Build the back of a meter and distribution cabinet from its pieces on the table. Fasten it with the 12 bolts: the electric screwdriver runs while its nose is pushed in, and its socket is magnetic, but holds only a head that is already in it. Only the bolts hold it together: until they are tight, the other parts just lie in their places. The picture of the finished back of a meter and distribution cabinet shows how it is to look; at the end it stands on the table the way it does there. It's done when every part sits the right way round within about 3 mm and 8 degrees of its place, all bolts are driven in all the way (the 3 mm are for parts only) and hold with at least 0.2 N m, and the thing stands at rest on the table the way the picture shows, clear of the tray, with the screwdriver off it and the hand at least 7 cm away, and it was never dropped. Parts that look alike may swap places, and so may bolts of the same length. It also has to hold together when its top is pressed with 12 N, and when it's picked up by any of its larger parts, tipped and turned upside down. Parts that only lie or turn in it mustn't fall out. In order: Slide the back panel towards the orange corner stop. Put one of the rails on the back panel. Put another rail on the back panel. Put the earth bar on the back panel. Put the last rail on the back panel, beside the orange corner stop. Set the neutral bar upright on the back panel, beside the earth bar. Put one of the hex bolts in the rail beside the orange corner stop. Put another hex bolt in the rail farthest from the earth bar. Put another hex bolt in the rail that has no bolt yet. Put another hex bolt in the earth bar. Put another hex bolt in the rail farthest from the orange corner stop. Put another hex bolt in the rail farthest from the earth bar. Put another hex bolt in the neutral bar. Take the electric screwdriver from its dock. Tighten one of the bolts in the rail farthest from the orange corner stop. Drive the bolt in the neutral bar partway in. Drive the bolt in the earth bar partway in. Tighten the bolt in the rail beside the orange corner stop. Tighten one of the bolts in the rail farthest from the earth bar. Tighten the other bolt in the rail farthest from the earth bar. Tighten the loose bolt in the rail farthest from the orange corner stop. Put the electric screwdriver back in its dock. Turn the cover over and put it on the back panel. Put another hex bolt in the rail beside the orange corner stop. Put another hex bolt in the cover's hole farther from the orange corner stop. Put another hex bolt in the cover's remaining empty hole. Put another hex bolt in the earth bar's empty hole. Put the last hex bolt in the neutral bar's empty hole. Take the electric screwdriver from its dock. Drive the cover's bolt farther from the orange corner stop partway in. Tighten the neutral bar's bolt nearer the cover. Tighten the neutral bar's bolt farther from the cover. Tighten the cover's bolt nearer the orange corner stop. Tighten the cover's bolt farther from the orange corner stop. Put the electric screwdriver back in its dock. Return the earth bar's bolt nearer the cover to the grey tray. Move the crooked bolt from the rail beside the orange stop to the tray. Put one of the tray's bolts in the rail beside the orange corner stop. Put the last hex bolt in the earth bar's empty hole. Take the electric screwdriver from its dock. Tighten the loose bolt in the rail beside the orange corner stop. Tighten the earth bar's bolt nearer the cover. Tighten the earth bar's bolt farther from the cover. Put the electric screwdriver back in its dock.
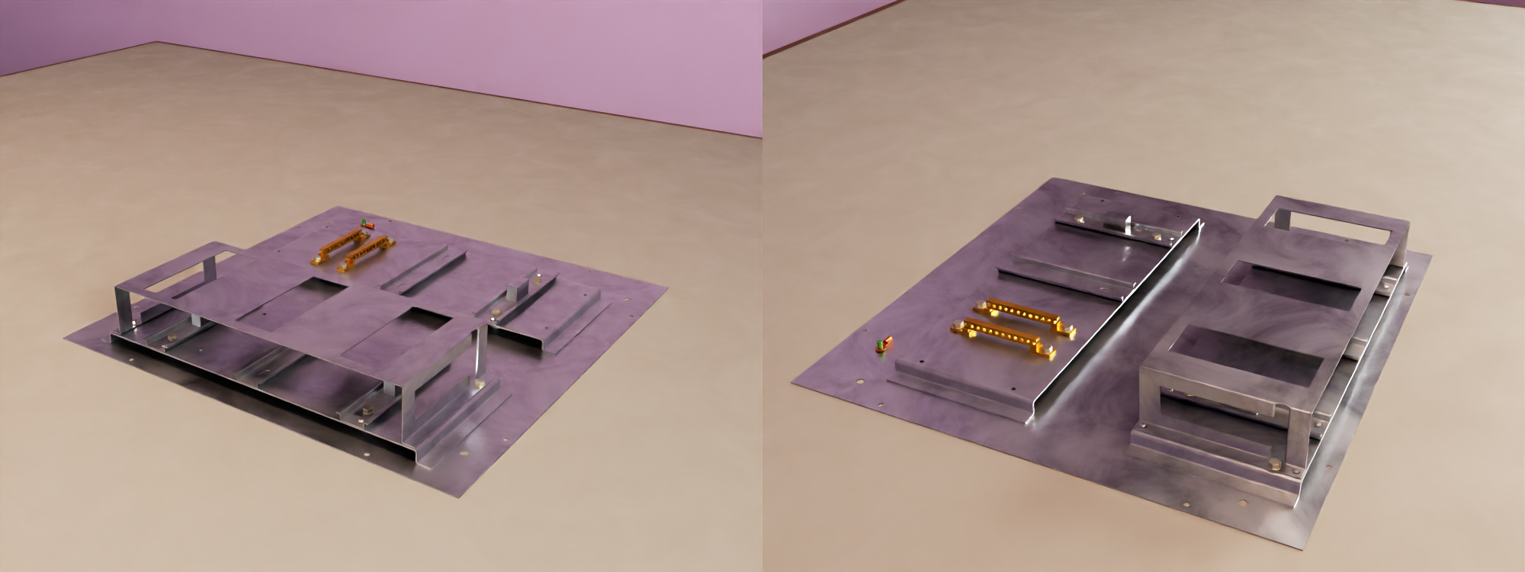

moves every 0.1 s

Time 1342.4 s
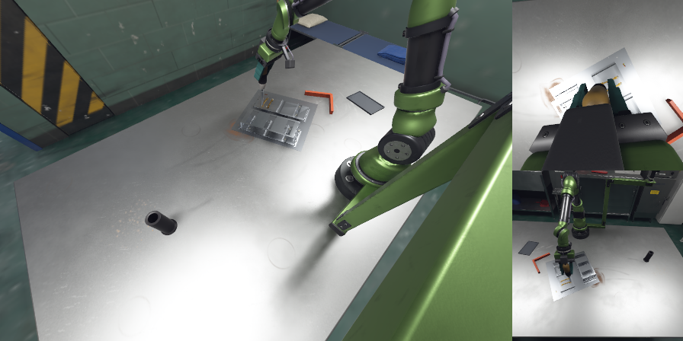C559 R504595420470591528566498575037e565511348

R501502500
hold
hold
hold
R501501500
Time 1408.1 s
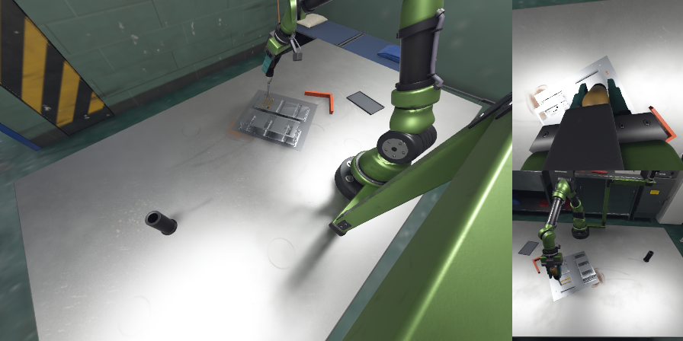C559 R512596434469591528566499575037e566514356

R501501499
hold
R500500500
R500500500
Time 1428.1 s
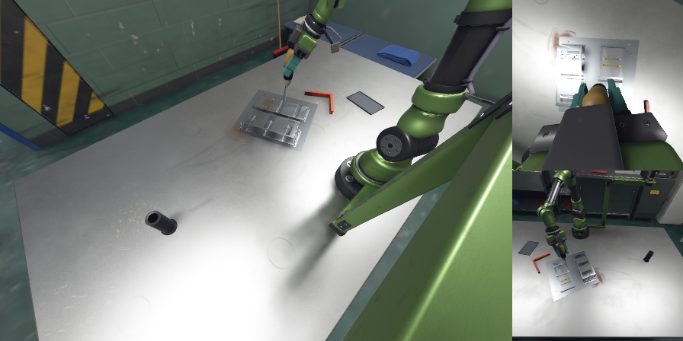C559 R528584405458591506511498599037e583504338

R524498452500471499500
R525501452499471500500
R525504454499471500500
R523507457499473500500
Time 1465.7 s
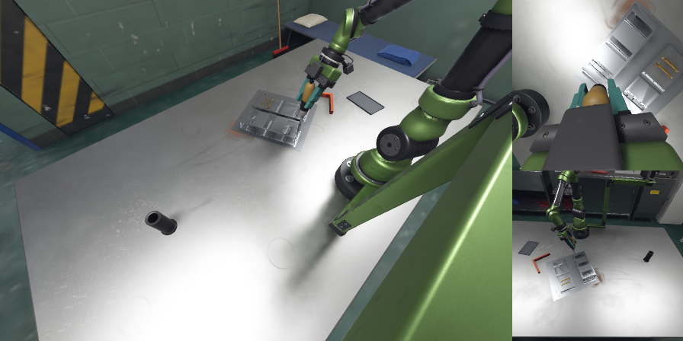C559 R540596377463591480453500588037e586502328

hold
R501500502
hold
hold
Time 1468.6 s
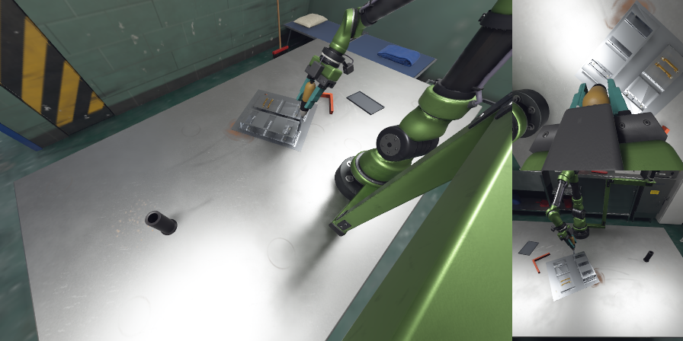C559 R540596377463591480453500588037e587502329

hold
hold
hold
hold
hold
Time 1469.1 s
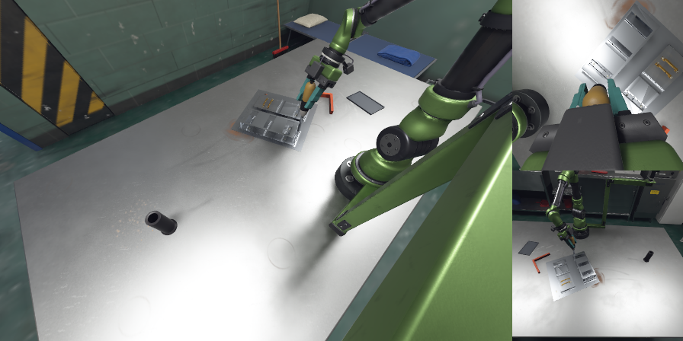C559 R540596377463591480453500588037e587502329

hold
hold
hold
hold
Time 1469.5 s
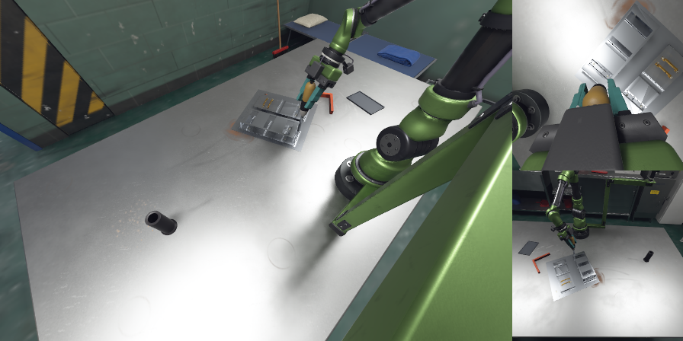C559 R540596377463591480453500588037e587502329

hold
hold
hold
hold
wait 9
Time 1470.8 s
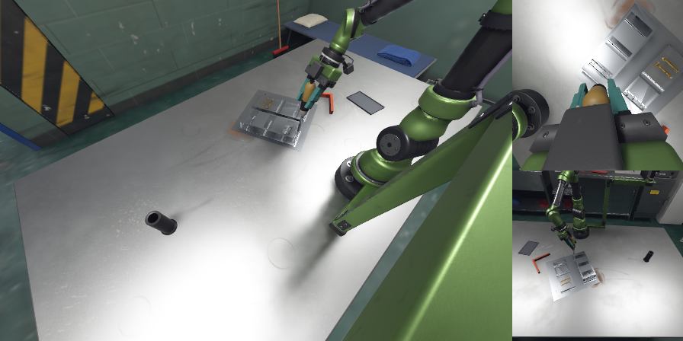C559 R540596377463591480453500588037e587502329

hold
hold
hold
hold
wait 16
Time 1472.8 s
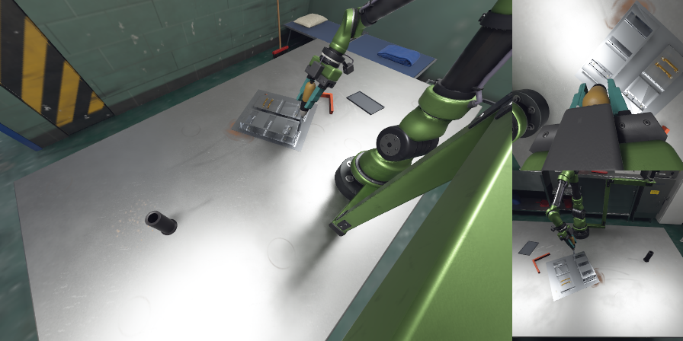C559 R540596377463591480453500588037e587502329

hold
hold
hold
hold
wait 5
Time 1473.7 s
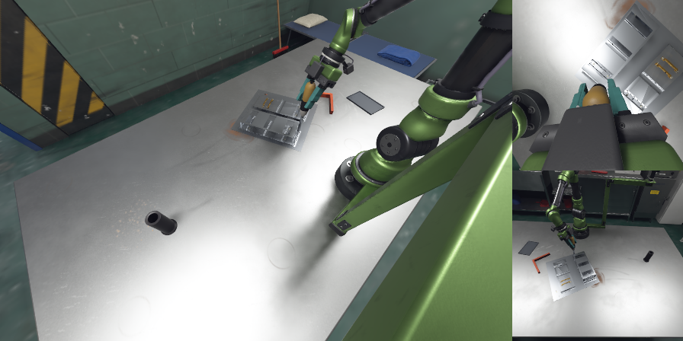C559 R540596377463591480453500588037e587502329

hold
hold
hold
hold
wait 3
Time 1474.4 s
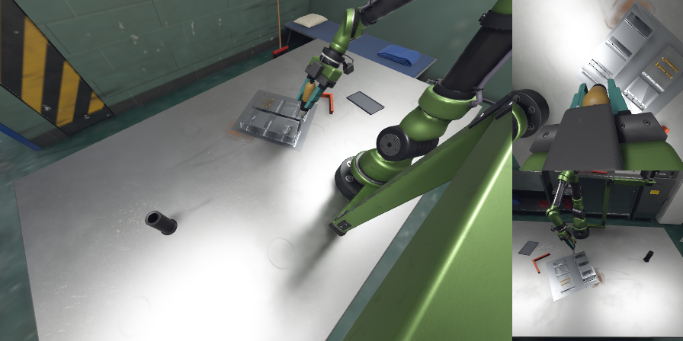C559 R540596377463591480453500588037e587502329

hold
hold
hold
hold
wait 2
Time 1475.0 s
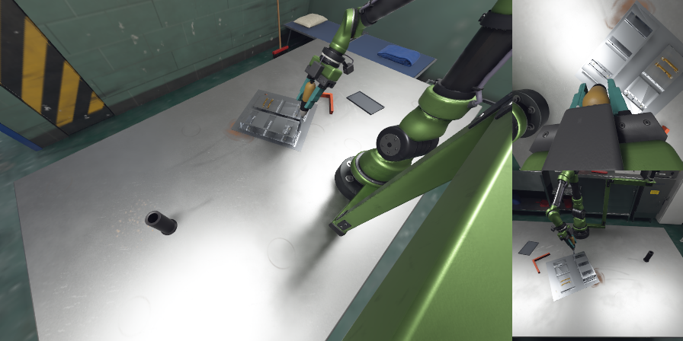C559 R540596377463591480453500588037e587502329

hold
hold
hold
hold
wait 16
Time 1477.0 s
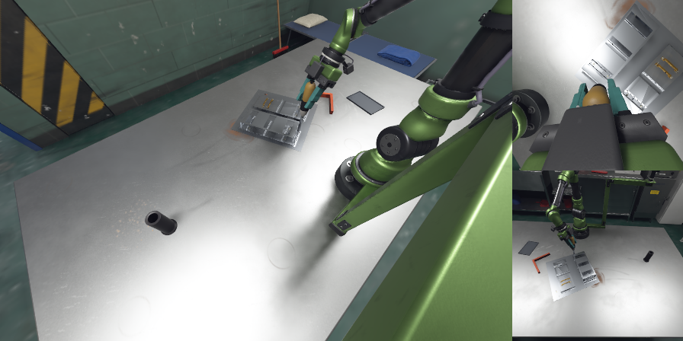C559 R540596377463591480453500588037e587502329

hold
R500500501
hold
hold
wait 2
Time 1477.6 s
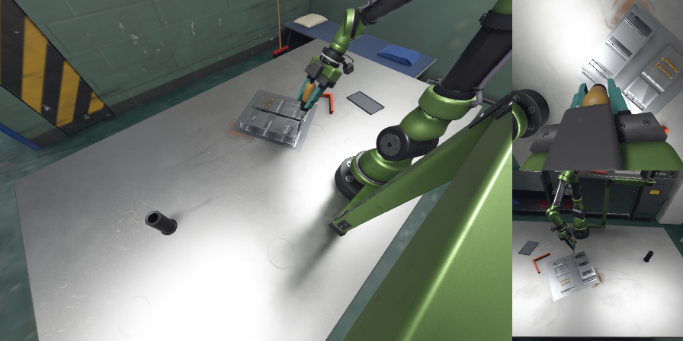C559 R540596377463591480453500588037e587502328

hold
hold
hold
hold
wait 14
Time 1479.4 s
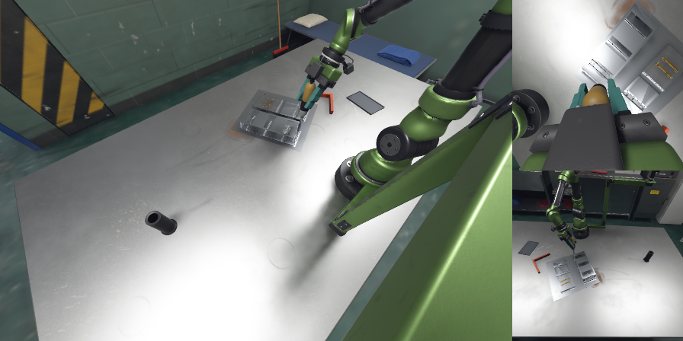C559 R540596377463591480453500588037e587502328

hold
hold
hold
hold
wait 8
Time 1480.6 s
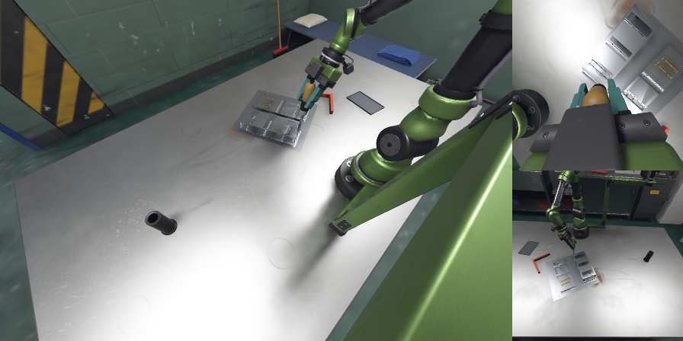C559 R540596377463591480453500588037e587502328

hold
hold
hold
hold
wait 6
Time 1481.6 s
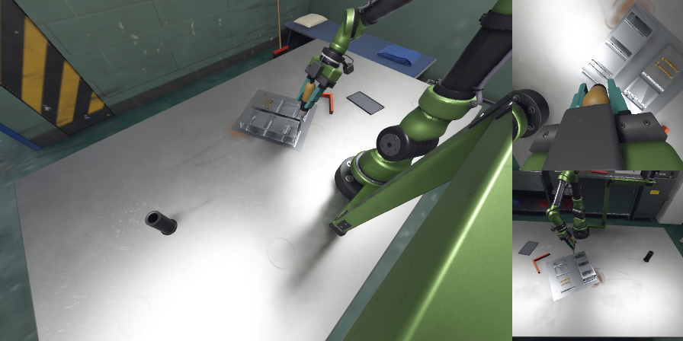C559 R540596377463591480453500588037e587502328

hold
hold
hold
hold
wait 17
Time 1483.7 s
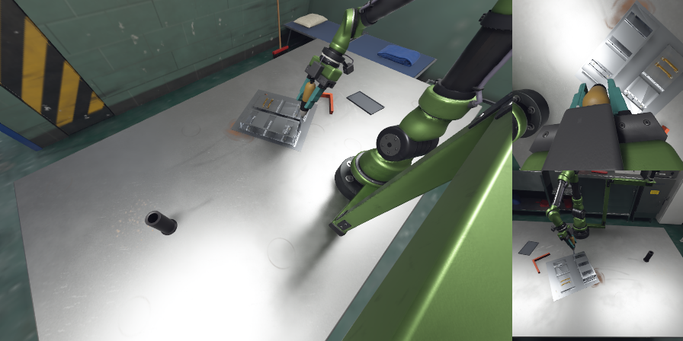C559 R540596377463591480453500588037e587502328

hold
hold
hold
hold
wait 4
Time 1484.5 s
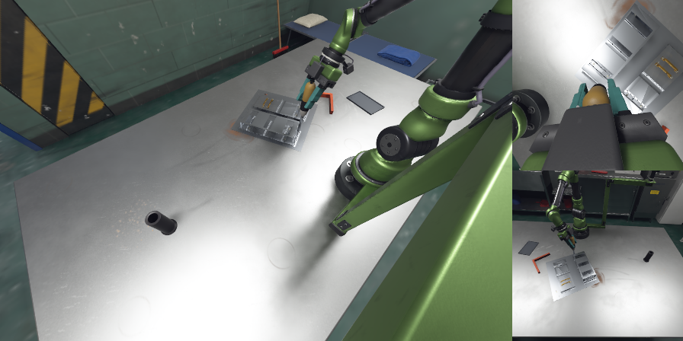C559 R540596377463591480453500588037e587502328

hold
hold
hold
hold
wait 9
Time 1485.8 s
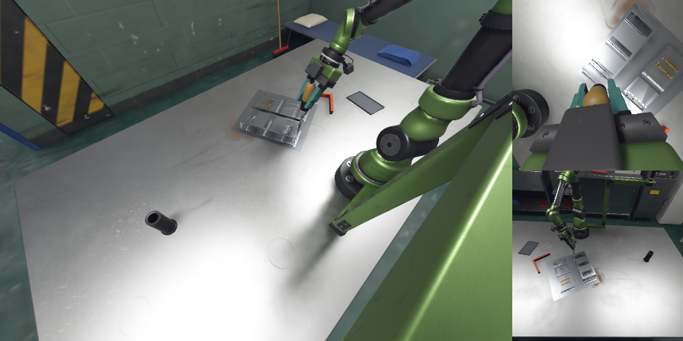C559 R540596377463591480453500588037e587502328

hold
hold
hold
hold
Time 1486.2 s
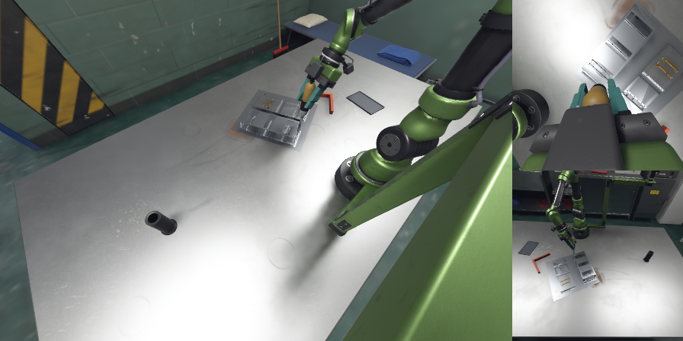C559 R540596377463591480453500588037e587502328

hold
hold
hold
hold
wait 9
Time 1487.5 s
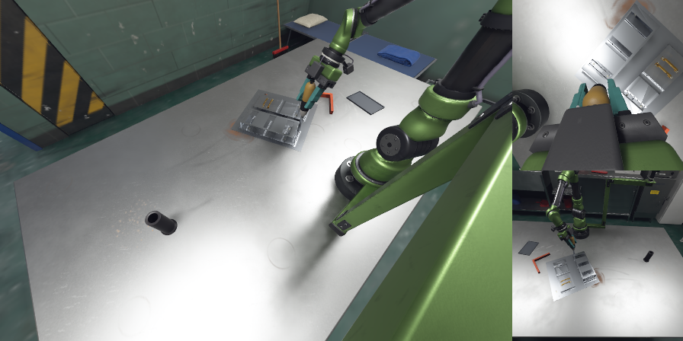C559 R540596377463591480453500588037e587502328

hold
hold
hold
hold
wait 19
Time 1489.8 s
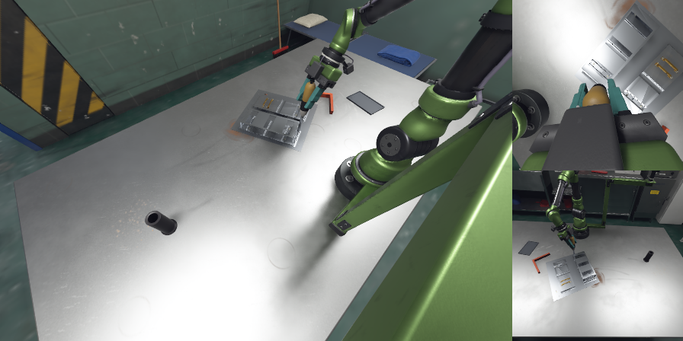C559 R540596377463591480453500588037e587502328

hold
hold
hold
hold
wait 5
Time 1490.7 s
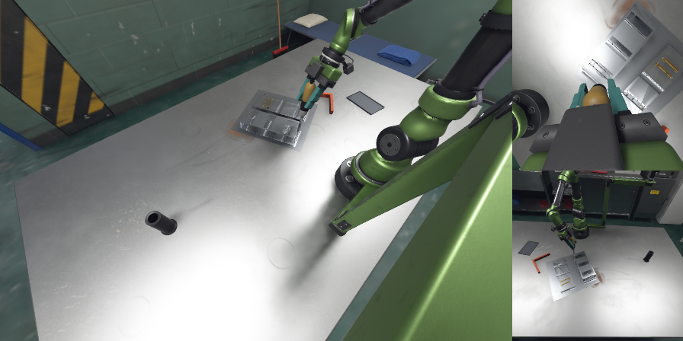C559 R540596377463591480453500588037e587502328

hold
hold
hold
hold
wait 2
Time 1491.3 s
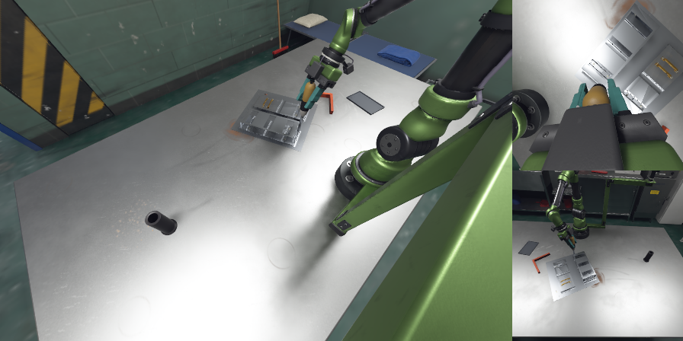C559 R540596377463591480453500588037e587502328

hold
hold
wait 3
R500500501
hold
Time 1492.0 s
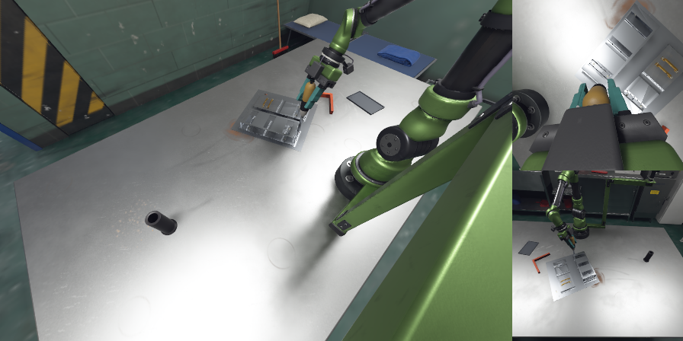C559 R540596377463591480453500588037e587502328

R500500500
hold
R500500500
R500500500
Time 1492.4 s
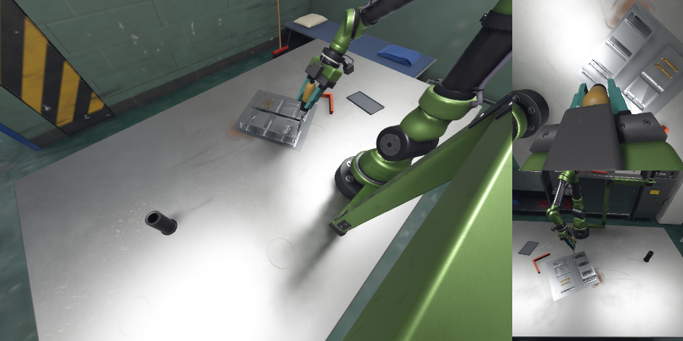C559 R540596377463591481453499588037e587501328

hold
R500500500
hold
hold
hold
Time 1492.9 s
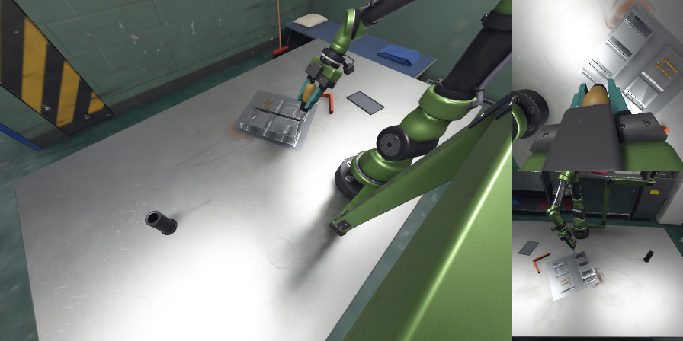C559 R540596377462591481453499588037e587501328

hold
hold
hold
hold
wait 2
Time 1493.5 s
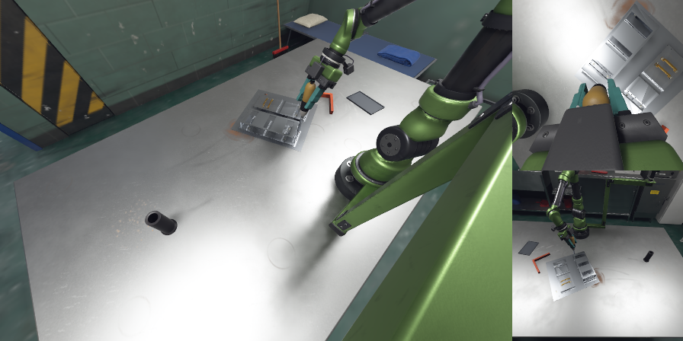C559 R540596377462591481453499588037e587501328

hold
hold
hold
hold
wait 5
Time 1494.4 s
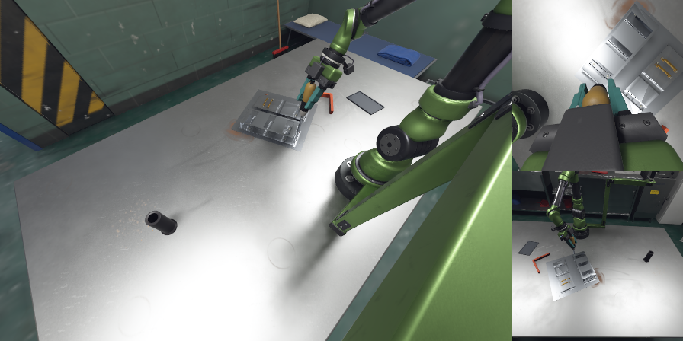C559 R540596377462591481453499588037e587501328

hold
hold
hold
hold
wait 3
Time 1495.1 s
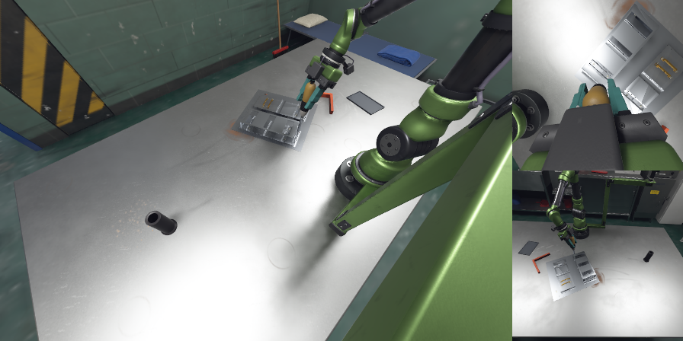C559 R540596377462591481453499588037e587501328

hold
hold
hold
hold
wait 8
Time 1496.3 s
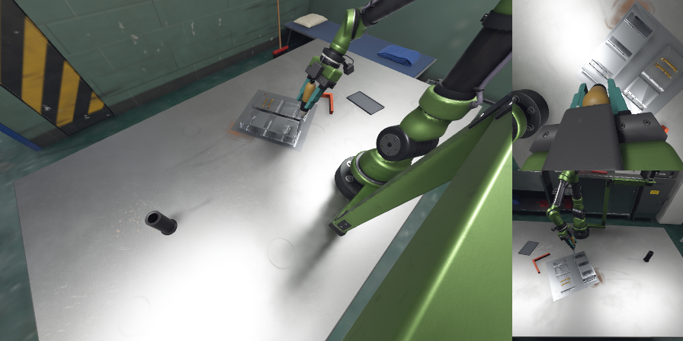C559 R540596377462591481453499588037e587501328

hold
hold
hold
hold
hold
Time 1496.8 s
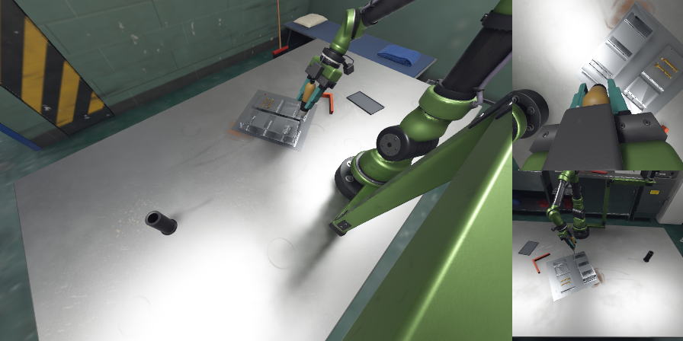C559 R540596377462591481453499588037e587501328

hold
hold
hold
hold
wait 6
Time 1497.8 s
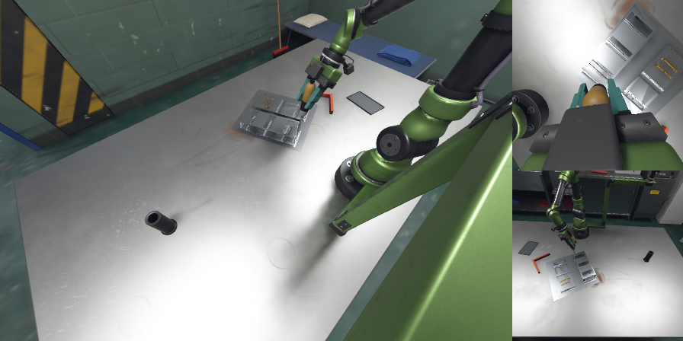C559 R540596377462591481453499588037e587501328

hold
hold
hold
hold
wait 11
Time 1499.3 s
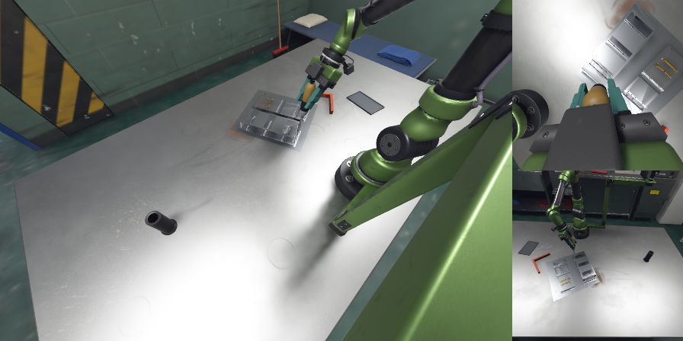C559 R540596377463591481453499588037e587501328

hold
hold
hold
hold
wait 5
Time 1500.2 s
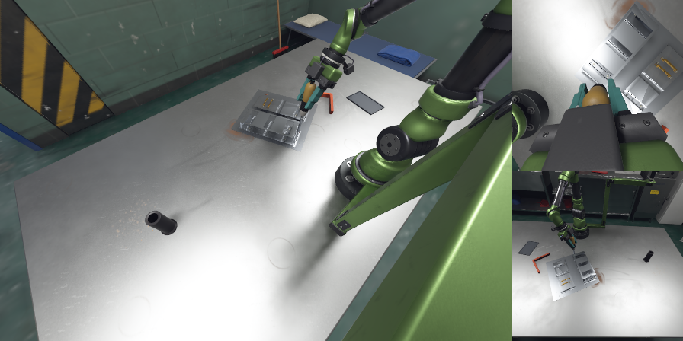C559 R540596377463591481453499588037e587501328

hold
hold
hold
hold
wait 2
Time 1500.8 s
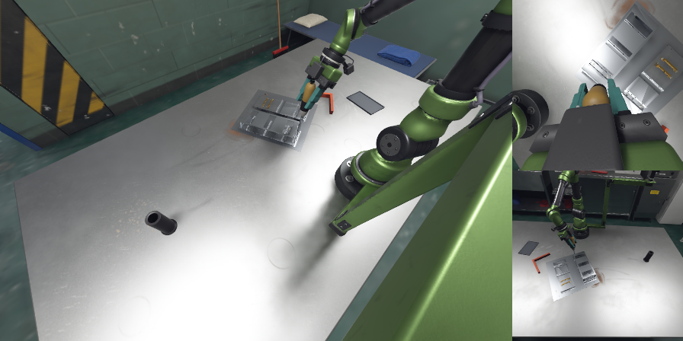C559 R540596377463591481453499588037e587501328

hold
hold
hold
hold
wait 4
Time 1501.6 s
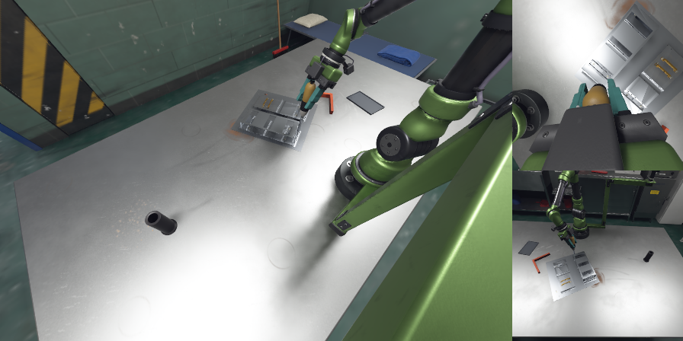C559 R540596377463591481453499588037e587501328

hold
hold
hold
hold
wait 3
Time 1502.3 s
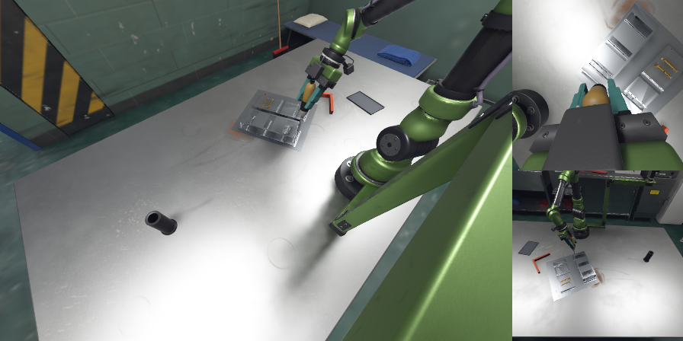C559 R540596377463591481453499588037e587501328

hold
hold
hold
hold
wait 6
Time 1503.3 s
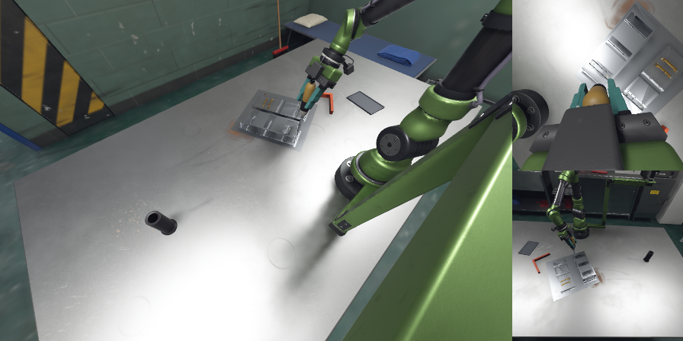C559 R540596377463591481453499588037e587501328

hold
hold
hold
hold
hold
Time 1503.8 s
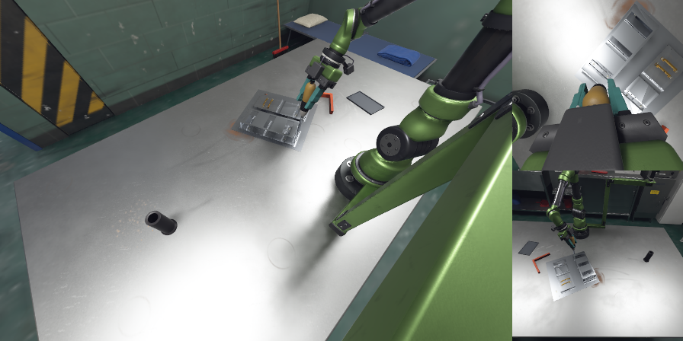C559 R540596377463591481453499588037e587501328

hold
hold
hold
hold
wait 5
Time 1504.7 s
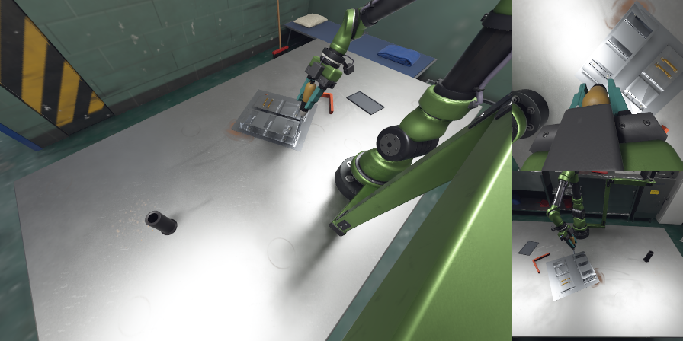C559 R540596377463591481453499588037e587501328

hold
hold
R500499500
hold
R500498500
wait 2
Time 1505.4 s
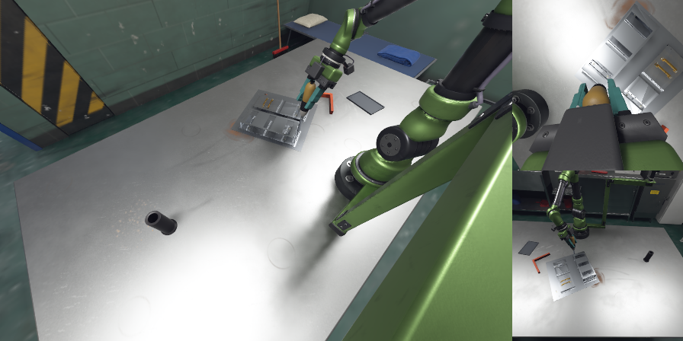C559 R540596377463591481453499588037e587501327

R500498501
R500498500
R500498500
hold
